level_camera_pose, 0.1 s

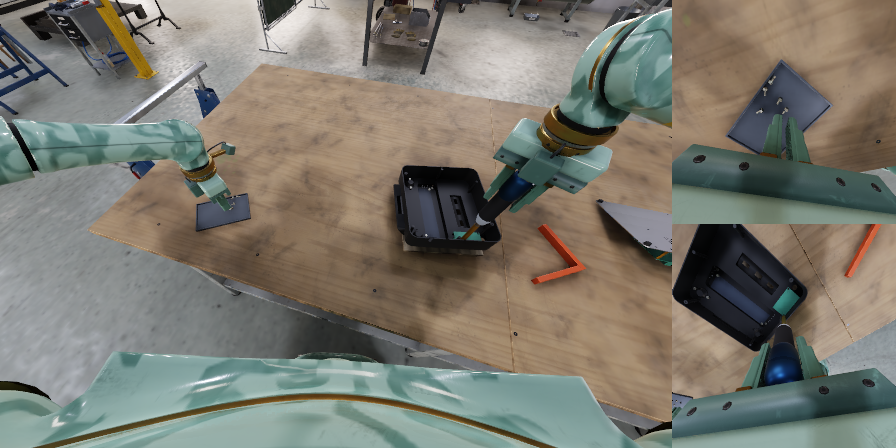R 297 311 248, 0 100 0, 76 0 -65, 35. L -311 500 377, -1 100 -1, 68 0 -73, 7. Base. Head 3 58. Camera 536, 0 85 53, 100 0 0
R574578312500600500576500435035 L422625344499600499568500427007 B500500500 E500500

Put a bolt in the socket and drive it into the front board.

R574579312500600499576499435025 L422625344499600499568500427009
